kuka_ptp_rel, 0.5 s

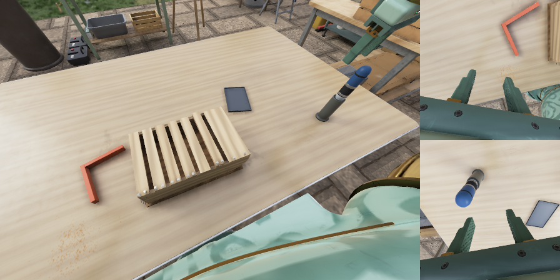R joints 156 95 -112 104 -148 142 129, 408 -550 248, 17 -6 -98, -6 100 -7, 56. L joints 148 66 -115 114 -109 119 -25, 452 330 246, -1 0 -100, -50 -86 1, 49. Torso joints 201. Base. Head -24 57. Camera 194 -29 460, 50 -22 -84, -41 -91 0

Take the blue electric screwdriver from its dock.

R: PTP_REL {A1 -6.70, A2 4.27, A3 8.55, A4 -5.18, A5 -1.39, A6 -1.83, A7 7.69}
L: PTP_REL {A1 1.20, A2 0.12, A3 -0.29, A4 0.24, A5 0.19, A6 0.54, A7 -0.20}
SET_torso({t1 -3.2})
